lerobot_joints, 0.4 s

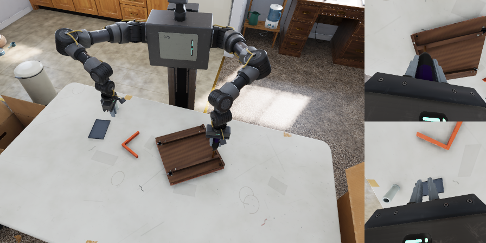R joints 109 47 -121 119 -69 3 -111, 451 -330 167, -1 0 -100, 100 0 -1, 14. L joints 106 23 -122 81 -68 19 -33, 605 247 190, 0 0 -100, 0 -100 0, 33. Torso joints 734. Base. Camera 1305 149 1166, -64 -7 -76, -11 99 1
{"right_j1.pos": 108.8, "right_j2.pos": 47.1, "right_j3.pos": -120.9, "right_j4.pos": 119.4, "right_j5.pos": -69.2, "right_j6.pos": 3.1, "right_j7.pos": -110.5, "right_grip.pos": 13, "left_j1.pos": 106.4, "left_j2.pos": 22.7, "left_j3.pos": -121.5, "left_j4.pos": 80.6, "left_j5.pos": -67.6, "left_j6.pos": 19.0, "left_j7.pos": -32.6, "left_grip.pos": 30, "t1.pos": 734.4, "forward.pos": 0.0, "left.pos": 0.0, "turn_left.pos": 0.0}

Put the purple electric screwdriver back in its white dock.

{"right_j1.pos": 108.7, "right_j2.pos": 47.0, "right_j3.pos": -120.9, "right_j4.pos": 119.3, "right_j5.pos": -69.2, "right_j6.pos": 3.1, "right_j7.pos": -110.4, "right_grip.pos": 13, "left_j1.pos": 112.3, "left_j2.pos": 28.1, "left_j3.pos": -119.1, "left_j4.pos": 90.1, "left_j5.pos": -71.6, "left_j6.pos": 19.5, "left_j7.pos": -29.8, "left_grip.pos": 0, "t1.pos": 734.9, "forward.pos": 0.0, "left.pos": 0.0, "turn_left.pos": 0.0}
